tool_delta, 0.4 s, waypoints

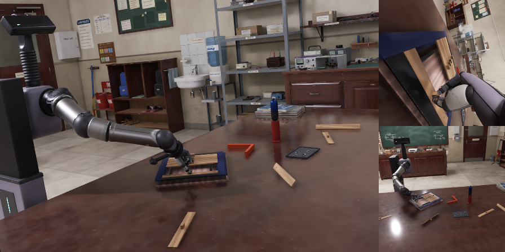R -55 488 1497, 40 91 2, 11 -7 99, 0, tips 13 32 104, 15 45 105, 6 38 53, -8 36 47. Base. Camera 526, -2 20 98, 99 11 0

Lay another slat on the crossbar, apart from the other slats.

R499499503500499499501t502508497i501491496m500500500r500500500
